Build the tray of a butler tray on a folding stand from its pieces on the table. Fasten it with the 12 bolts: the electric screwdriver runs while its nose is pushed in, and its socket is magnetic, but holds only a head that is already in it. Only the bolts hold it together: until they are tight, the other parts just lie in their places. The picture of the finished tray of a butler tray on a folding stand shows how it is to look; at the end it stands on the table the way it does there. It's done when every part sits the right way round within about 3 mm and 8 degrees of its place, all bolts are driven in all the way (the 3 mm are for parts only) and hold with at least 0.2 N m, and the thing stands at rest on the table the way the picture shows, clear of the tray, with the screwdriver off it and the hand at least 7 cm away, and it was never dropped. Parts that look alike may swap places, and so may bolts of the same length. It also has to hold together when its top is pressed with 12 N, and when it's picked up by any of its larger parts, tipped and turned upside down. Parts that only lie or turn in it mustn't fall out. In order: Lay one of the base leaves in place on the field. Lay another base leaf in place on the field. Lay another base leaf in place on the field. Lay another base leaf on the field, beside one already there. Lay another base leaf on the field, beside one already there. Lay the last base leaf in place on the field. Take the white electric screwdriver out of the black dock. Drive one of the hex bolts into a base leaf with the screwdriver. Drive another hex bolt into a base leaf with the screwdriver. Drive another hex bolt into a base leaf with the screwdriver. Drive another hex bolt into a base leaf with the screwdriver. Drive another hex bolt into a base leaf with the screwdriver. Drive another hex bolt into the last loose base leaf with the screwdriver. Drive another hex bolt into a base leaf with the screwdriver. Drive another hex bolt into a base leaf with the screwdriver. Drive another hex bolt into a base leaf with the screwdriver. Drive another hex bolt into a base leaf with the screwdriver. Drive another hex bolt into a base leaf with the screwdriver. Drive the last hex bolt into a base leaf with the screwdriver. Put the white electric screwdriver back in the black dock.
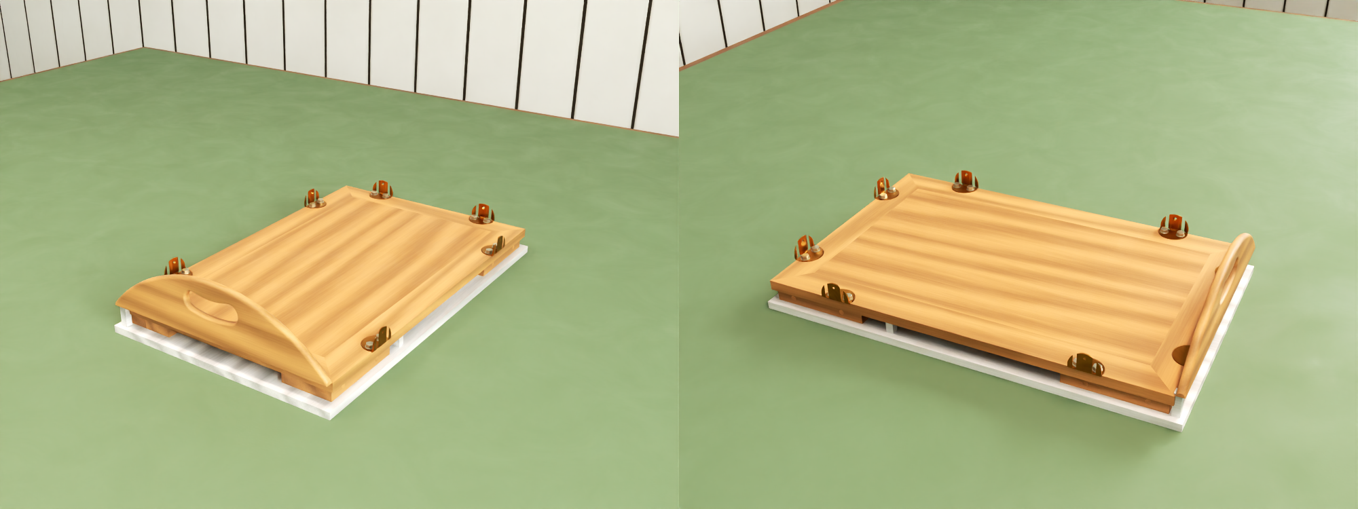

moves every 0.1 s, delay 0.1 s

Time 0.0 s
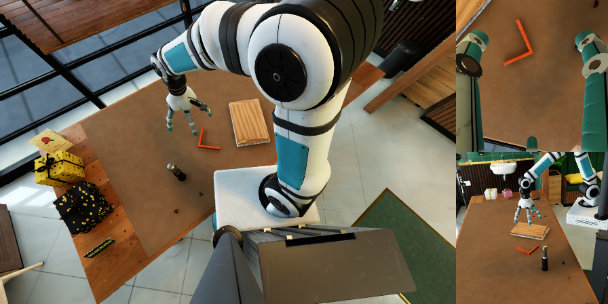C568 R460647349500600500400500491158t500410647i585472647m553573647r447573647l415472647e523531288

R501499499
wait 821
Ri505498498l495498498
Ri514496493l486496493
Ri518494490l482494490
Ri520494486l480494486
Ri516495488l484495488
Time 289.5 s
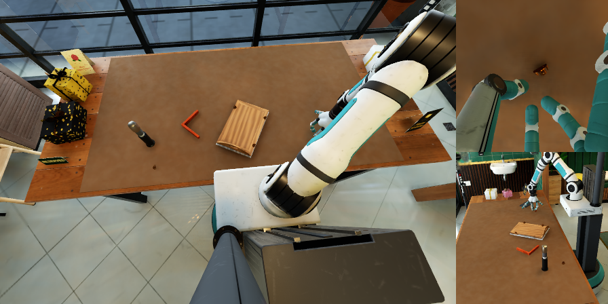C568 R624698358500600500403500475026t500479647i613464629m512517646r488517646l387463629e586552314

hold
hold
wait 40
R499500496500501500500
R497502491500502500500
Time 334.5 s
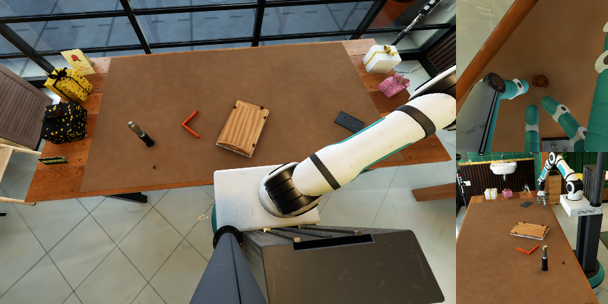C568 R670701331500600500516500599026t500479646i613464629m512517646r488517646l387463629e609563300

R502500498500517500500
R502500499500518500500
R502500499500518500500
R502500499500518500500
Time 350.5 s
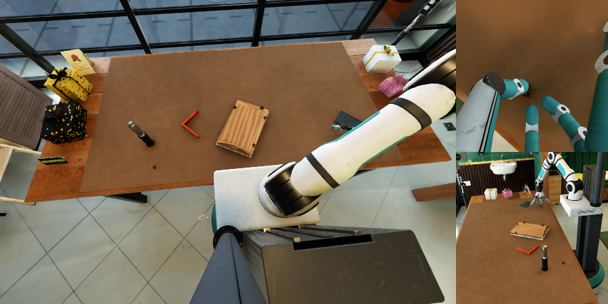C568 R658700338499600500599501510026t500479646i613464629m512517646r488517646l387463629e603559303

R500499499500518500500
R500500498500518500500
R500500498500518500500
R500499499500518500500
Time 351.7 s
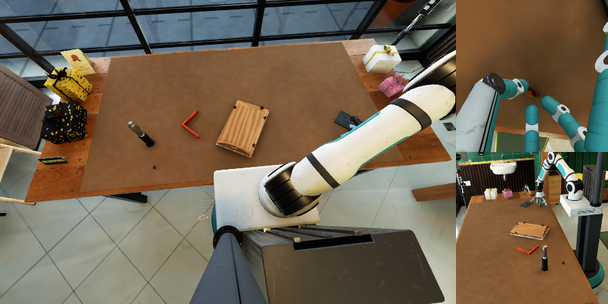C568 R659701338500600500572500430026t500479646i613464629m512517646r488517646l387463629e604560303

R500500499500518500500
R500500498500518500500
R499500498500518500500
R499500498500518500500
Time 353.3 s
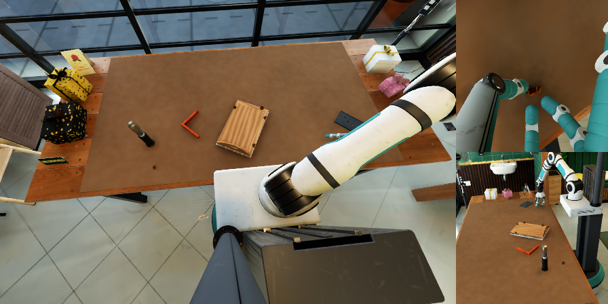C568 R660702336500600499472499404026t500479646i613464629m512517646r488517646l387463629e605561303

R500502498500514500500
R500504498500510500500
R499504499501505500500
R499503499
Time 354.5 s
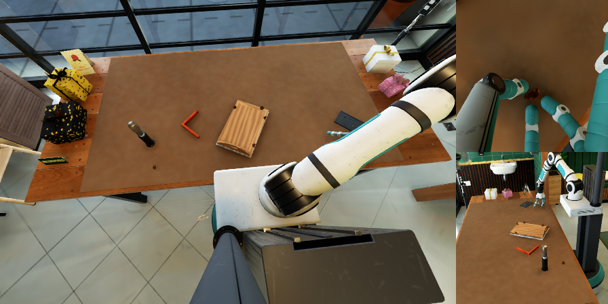C568 R660704336499600500454500411026t500479646i613464629m512517646r488517646l387463629e606562303

R499501499t500503500m499498500r502498500
R499500499t500504500m498496500r503496500
Rt500504500m497496500
Rt500504500m497496500r503496500
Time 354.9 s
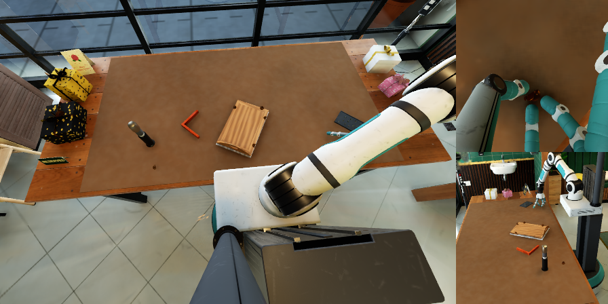C568 R660705336499600500454500411021t500482646i613464629m511515647r489515647l387463629e606562303

Rt500504500m497496500r502496500
Rt500501499m499499499r501499499
Rt500504498i498500502m497496498r503496498l502500501
Rt500507496i495502505m496494496r505494496l505501504
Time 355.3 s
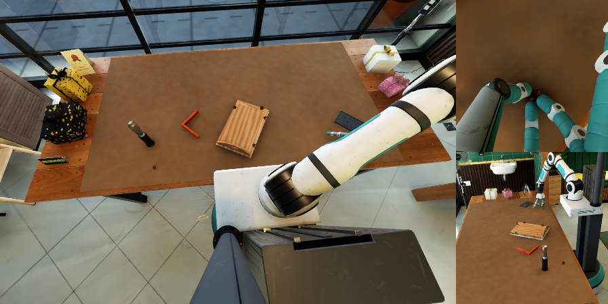C568 R660705336499600500455500411013t500485646i613464629m508511646r492511646l387464629e606562303

Rt500508497i494502505m496494497l506502505
Ri493502506l506502505
Ri494502505l506502505
Ri494502505r503498498l506502505
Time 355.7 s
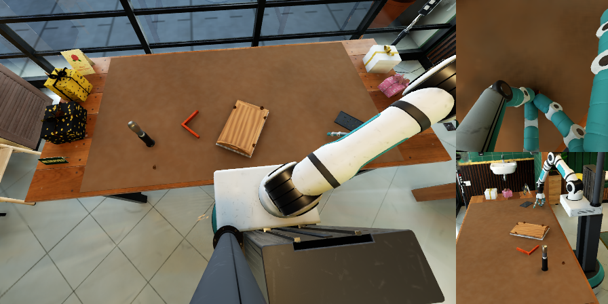C568 R660705336499600500454500411002t500492643i606466635m507507644r494507644l394465635e606562303

Ri494502504m497498498l506502504
Rt500502499l506502504
Rl506502504
Ri496501503l507502504
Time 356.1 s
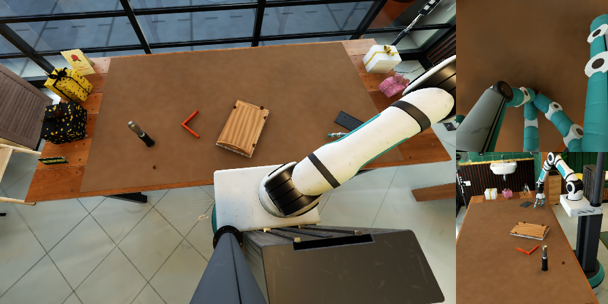C568 R660705336499600500454500411001t500493643i599468640m507506644r494507644l401468640e606562303

Ri494502503
Ri496501503
Ri499500500l504502502
Ri499500500
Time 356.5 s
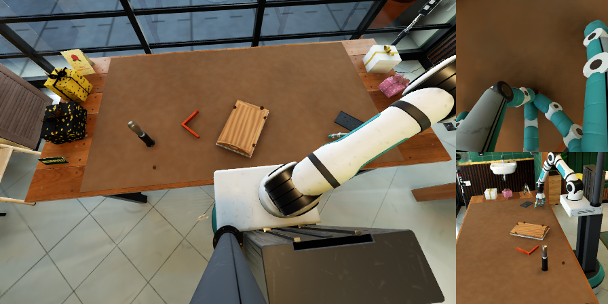C568 R660705336499600500455500411001t500493643i597469642m507506644r494507644l407470644e606562303

R499498500i503499498l504501502
R499495500
R499491499
R499486499
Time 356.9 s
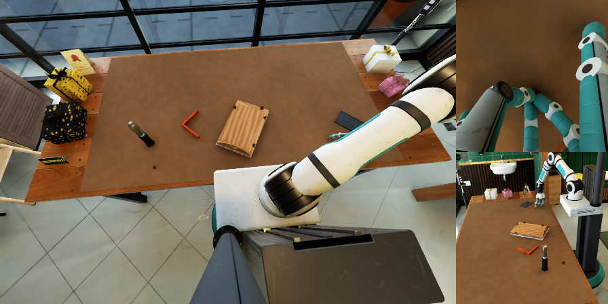C568 R660704336499600500454500411001t500493643i597468642m507506644r494507644l411471645e605561303

R499486500
hold
hold
hold
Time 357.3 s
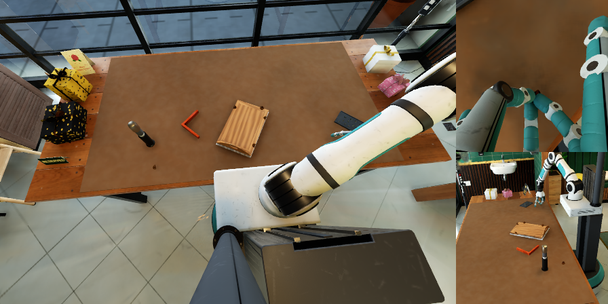C568 R660700336499600500454500411001t500493643i599468641m507506644r494507644l411471645e604559302

hold
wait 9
R499497499
R498488500
R496479502500498500500
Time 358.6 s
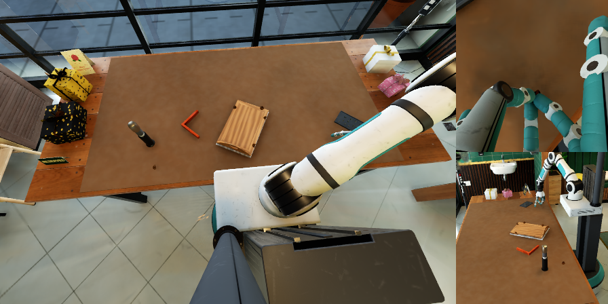C568 R660698336499600500454500411001t500493643i599468641m507506644r494507644l411471645e603558302

R489477503500487500500
R481481503499476500500
R478486505500469500500
R479491507500467500500
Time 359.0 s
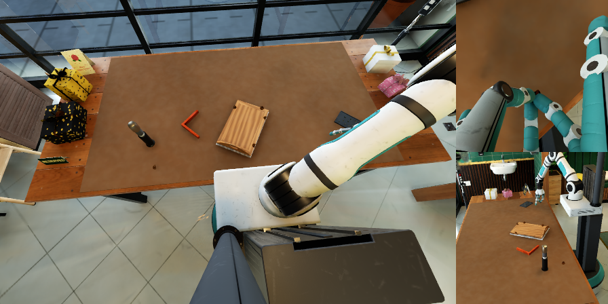C568 R653690338500600500484500401001t500493643i599468641m507506644r494507644l411471645e597551301

R479494507500467500500
R478495508500466500500
R480496508500466500500
R481498509500466501500
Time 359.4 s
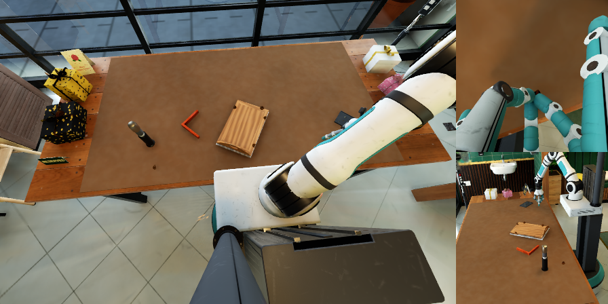C568 R644688342500600500535500406001t500493643i599468641m507506644r494507644l411471645e592548302

R482498510500467501500
R481498511500467500500
R481499512500466500500
R481499513500466500500
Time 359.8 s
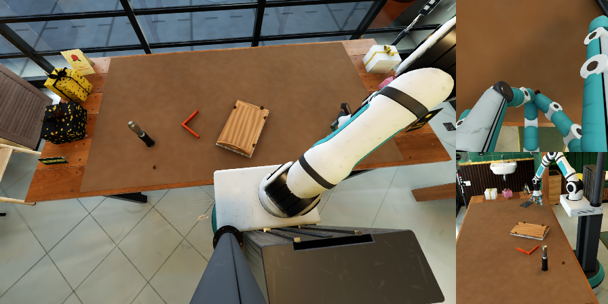C568 R635688348500600499581500441001t500493643i599468641m507506644r494507644l411471645e588547305

R481499513500467501500
R481499514501467501500
R481499515501466500500
R480499515500466500500
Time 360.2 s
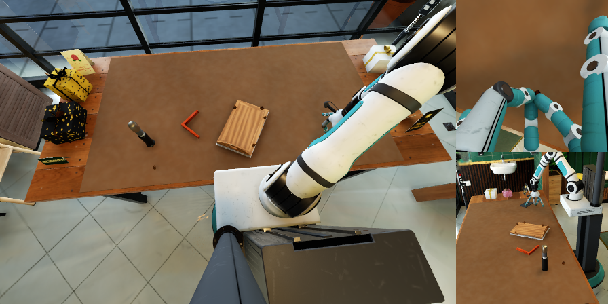C568 R628688354500600500598500482001t500493643i599468641m507506644r494507644l411471645e584546308

R480499516500467500500
R480499517500467500500
R479499518501466500500
R478499519501466501500
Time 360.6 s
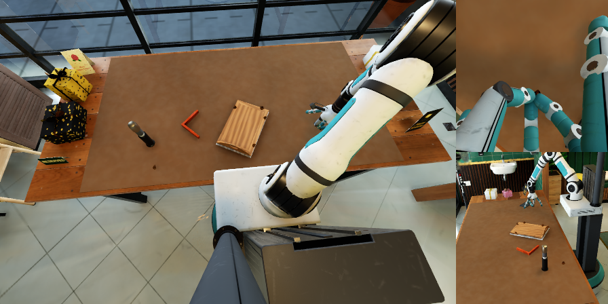C568 R619688361500600500594500533001t500493643i599468641m507506644r494507644l411471645e580546311

R477499519500467501500
R476499518500467500500
R474498519500466500500
R473498520500466500500
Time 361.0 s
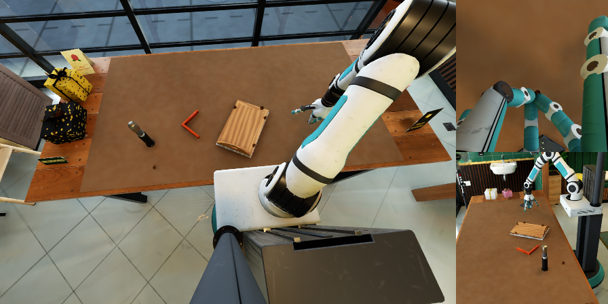C568 R609688370500600499566501575001t500493643i599468641m507506644r494507644l411471645e575546315

R473498520501467500500
R473498520501467501500
R473499520500466501500
R472500520500466500500
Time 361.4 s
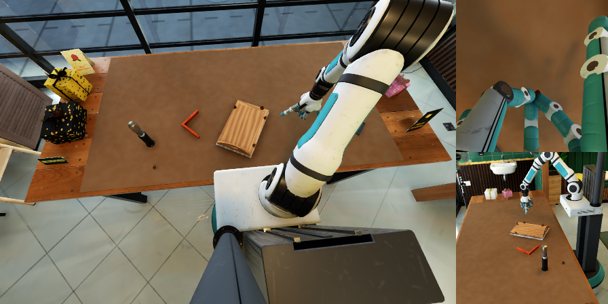C568 R597687379500600499520501598001t500493643i599468641m507506644r494507644l411471645e569547320

R470500519500467500500
R470499518501467500500
R469499518501466500500
R468498518500466501500
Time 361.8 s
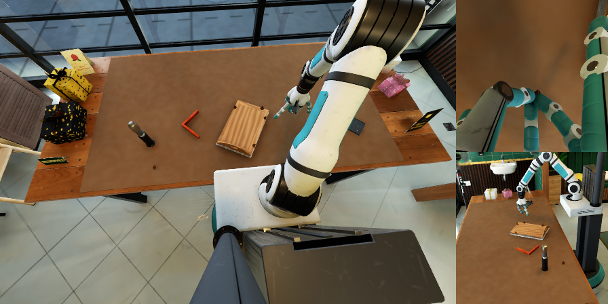C568 R584688388500600500469500595001t500493643i599468641m507506644r494507644l411471645e563549323

R468498518500467501500
R468499516500467500500
R467499514500466500500
R467499513501466501500
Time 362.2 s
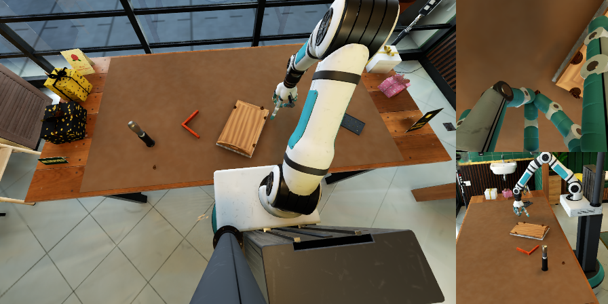C568 R568687396500600499422501562001t500493643i599468641m507506644r494507644l411471645e557550327

R467500512501467501500
R467501511500467500500
R468501511500466500500
R469499511501466500500
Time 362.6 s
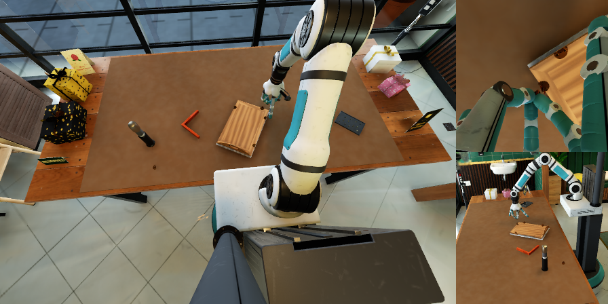C568 R556688401500600499402500522001t500493643i599468641m507506644r494507644l411471645e550552330

R469498509501467501500
R468498508500467501500
R469499507500467500500
R470501505500466500500
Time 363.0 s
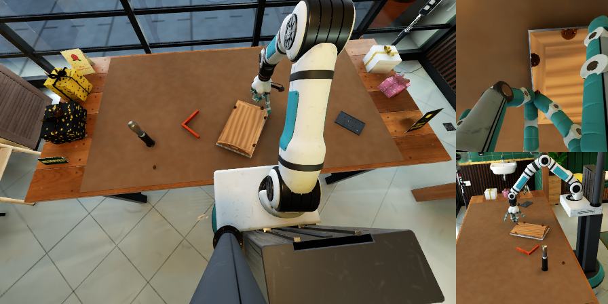C568 R542688405500600499404500472001t500493643i599468641m507506644r494507644l411471645e543554332

R471501506500466500500
R472501506500467501500
R473501506501467501500
R475502505501467501500
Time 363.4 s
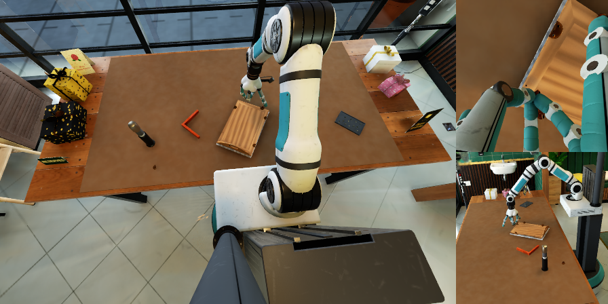C568 R529689408500600499431500428001t500493643i599468641m507506644r494507644l411471645e537557334

R479503504500470500500
R483505503500476500500
R490507503501487500500
R497508501500496501500
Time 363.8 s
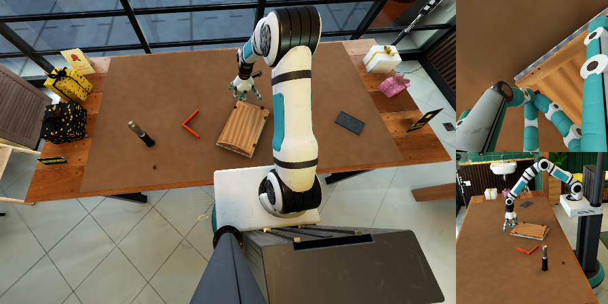C568 R521692410500600500460500408001t500493643i599468641m507506644r494507644l411471645e534560335

R501505500
hold
R501499499501500500500
hold
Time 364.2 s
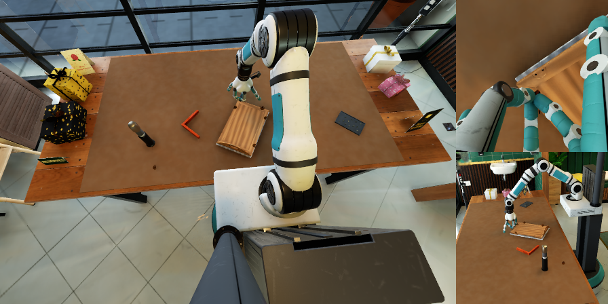C568 R521693410500600500460499408001t500493643i599468641m507506644r494507644l411471645e533561336

hold
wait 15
R502500500
R507502500502501499500
R511505500504501498500
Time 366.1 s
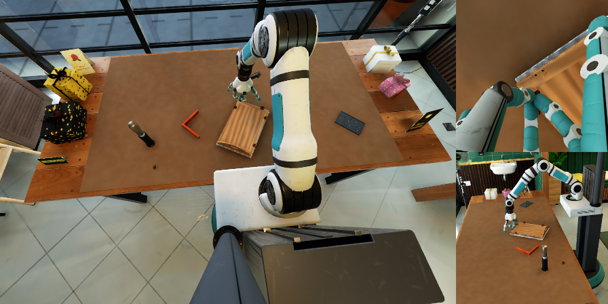C568 R523694411501600502459502409001t500493643i599468641m507506644r494507644l411471645e534561336

R513507500506501498500
R512507501505501499500
R509507501504501499500
R506508501
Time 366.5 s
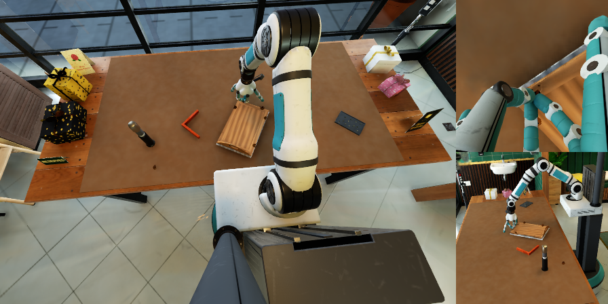C568 R527697411503600508458508409001t500493643i599468641m507506644r494507644l411471645e535560336

R503506500
R502504500501500500500
R502502499
R501501498
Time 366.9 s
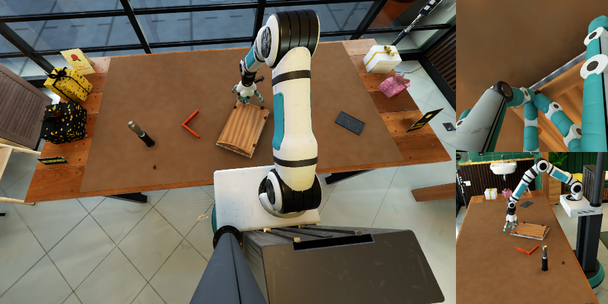C568 R528699412503600509458509410001t500493643i599468641m507506644r494506644l411471645e535562337

hold
R500500497
R500500497498500501500
R500499498496500502500r503498499
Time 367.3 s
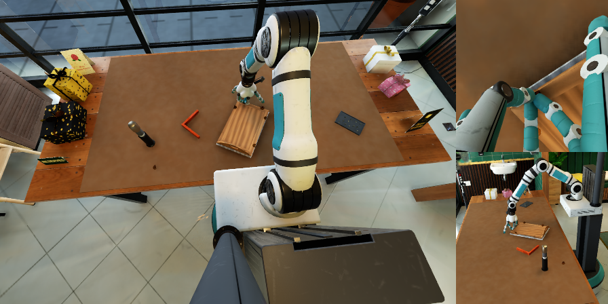C568 R527699411503600508458508410001t500493643i599468641m507506644r494506644l411471645e535562337

R502500499494500502500
R502500500494500503500t500501499m498499499r502499499
R501500500496500502500t500501500m499500500r501500500
Rt500499500m500501500r500501499
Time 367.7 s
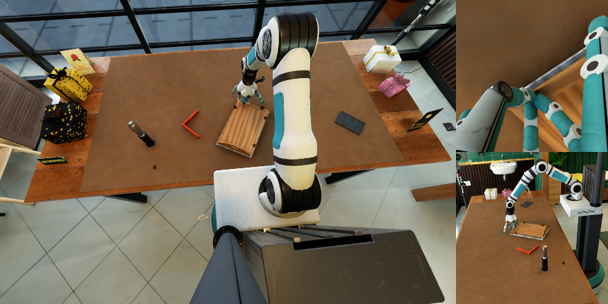C568 R528700411499600500458500409001t500493643i599468641m507506644r493506644l411471645e536564339

Rr499501500
Rt500498500m501501500r499501500
Rt500498500m501501500r499502500
Rt500496500m502503500r498503500
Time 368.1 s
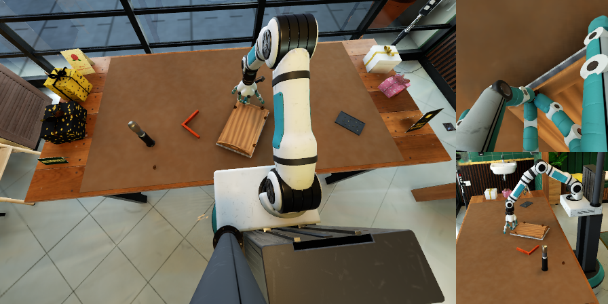C568 R528700411499600500458500409005t500491643i599468641m508507644r492507644l411471645e536564339

Rt500496501i502499498m502504500r498504500l496499498
Rt500494502i506498495m502505501r498505501l488496493
Rt500495503i509497493m502505502r498505502l485496491
Rt500495502i509497494l485496490
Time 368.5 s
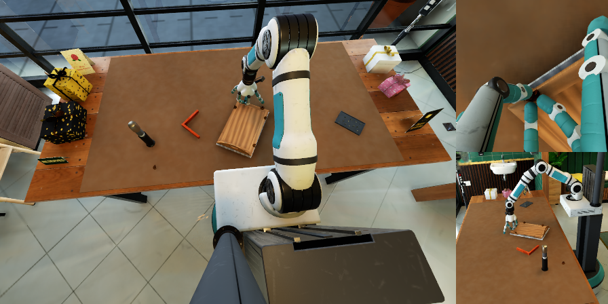C568 R528700411499600500458500409015t500485645i601467639m510512645r490512645l402468640e536564339

Ri512496490m501503502r499503502l488496491
Rt500498501i508498493l491497492
Rl494498495
Rl496499497
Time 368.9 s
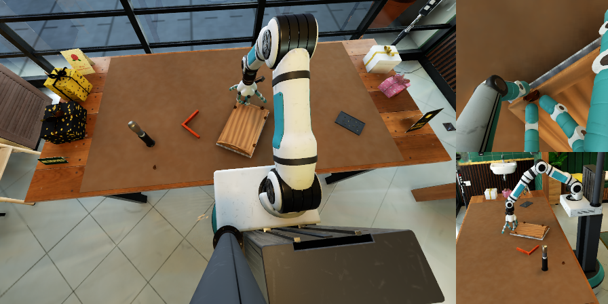C568 R528700411499600500458500409021t500482646i611464630m511514646r489515646l390464631e536564339

hold
hold
R501494499t500498500m502503500r498502500
R501487499
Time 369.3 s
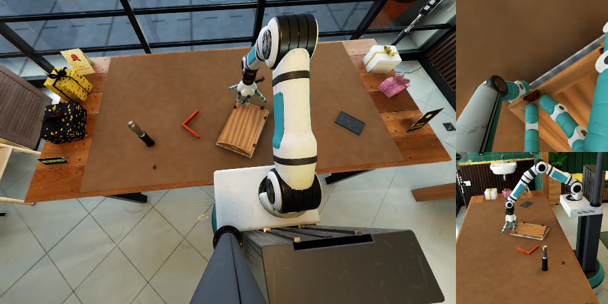C568 R528699411499600500458500409022t500481647i612464630m511515647r489515647l387463629e536564339

R497485499t500498500m501502500
R491487498
R488489498
R488490497
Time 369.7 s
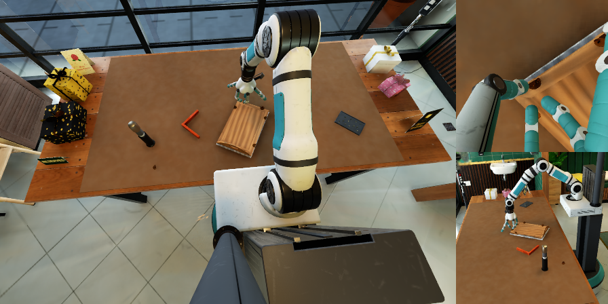C568 R524694411500600500458500409026t500479647i612464630m512517646r487517647l387463629e535561337

R492493498
hold
hold
R501499499
hold
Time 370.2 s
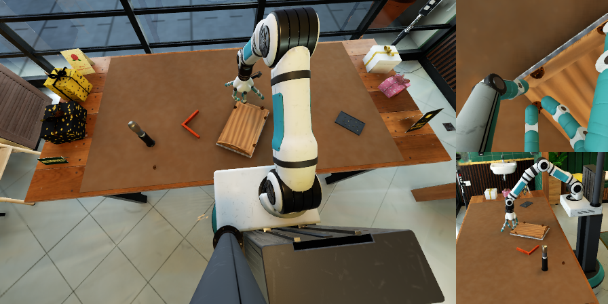C568 R522692410500600500458500409026t500479647i612464630m512517646r487517647l387463629e534560336

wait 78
R500497498
R495492496500501500500
R487488490500503500500
R475489480500505500500
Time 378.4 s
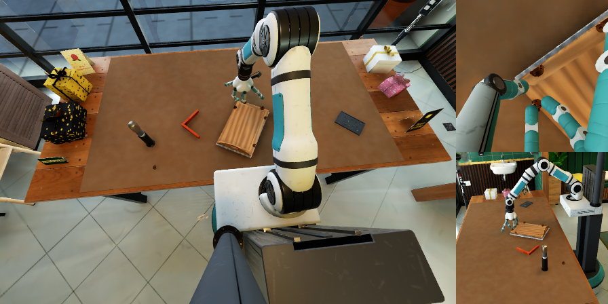C568 R520690409500600500457500410026t500479647i612464630m512517646r487517647l387463629e533558334

R465491472500507501500
R462496468500509501500
R463500468500509500500
R463500467499509500500
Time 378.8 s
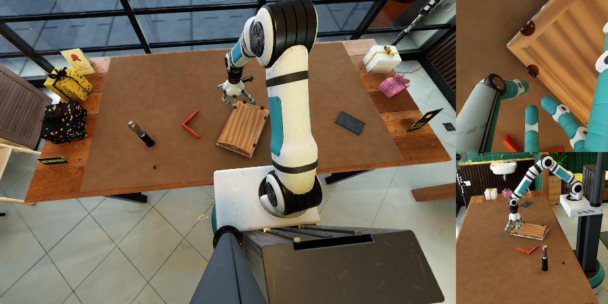C568 R505687397499600501447500415026t500479647i612464630m512517646r487517647l387463629e525552327

R462499466499509500500
R460498466500509500500
R459498468500509501500
R460500470500509501500
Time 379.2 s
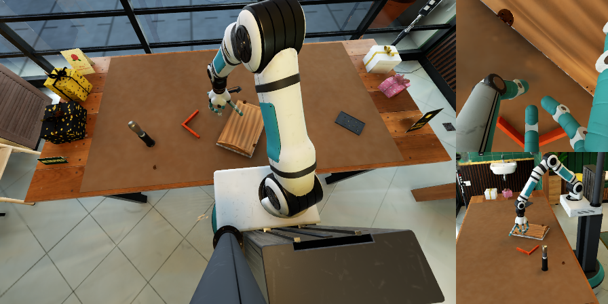C568 R487687383500600500436500423026t500479647i612464630m512517646r487517647l387463629e517549320

R461502470499509501500
R462503469499509500500
R462503468500509500500
R461502466500509501500
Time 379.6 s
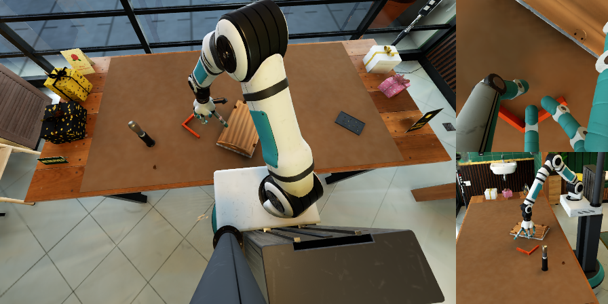C568 R468689368500600500424501435026t500479647i612464630m512517646r487517647l387463629e508549315

R461502466500509501500
R462501467500509501500
R461500468499509501500
R461499467499509500500
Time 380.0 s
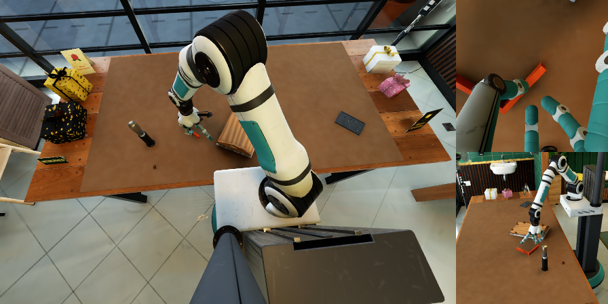C568 R452690356500600501417500444026t500479647i612464630m512517646r487517647l387463629e500550308

R461498466500509500500
R459498466500509501500
R458499467499509501500
R460500469499509500500
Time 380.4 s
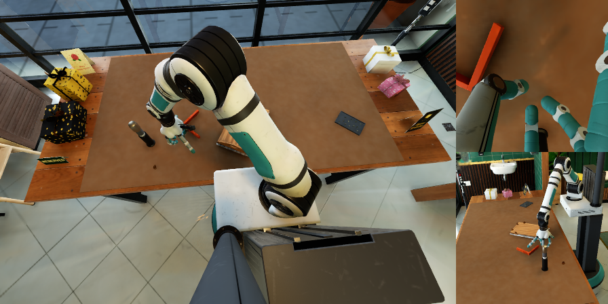C568 R434690342500600500410500457026t500479647i612464630m512517646r487517647l387463629e491553302

R463501469500509500500
R463501467500509501500
R463502466500509501500
R466505469500508501500
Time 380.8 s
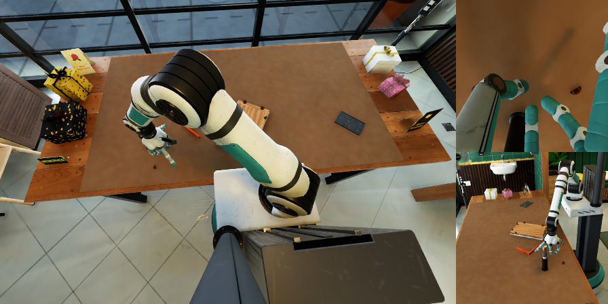C568 R417690328501600500405501470026t500479647i612464630m512517646r487517647l387463629e483558295

R472508473499507500500
R478509480499505501500
R484509487500503501500
R493510493
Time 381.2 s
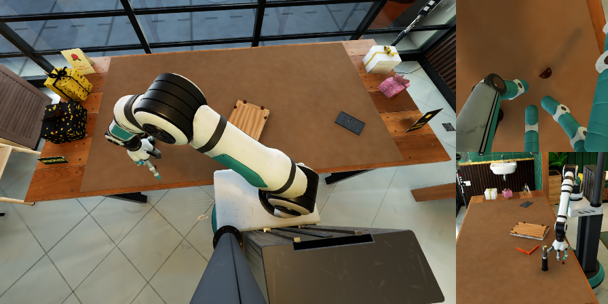C568 R405694318501600500402500479026t500479647i612464630m512517646r487517647l387463629e476564292

R499509497
R501505499
hold
hold
